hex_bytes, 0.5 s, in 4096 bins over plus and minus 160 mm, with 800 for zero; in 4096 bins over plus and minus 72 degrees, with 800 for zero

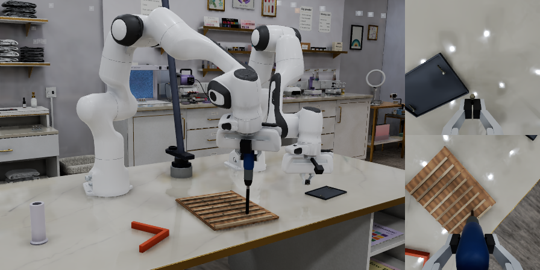R 152 295 1291, 10 94 34, 96 0 -28, 34. L 410 450 1552, -3 100 -5, -98 -4 -19, 2. Camera 509, 0 17 98, 100 -1 0

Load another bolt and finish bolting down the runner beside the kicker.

801800800800800800FEDA49CBF7E176190CB82F52
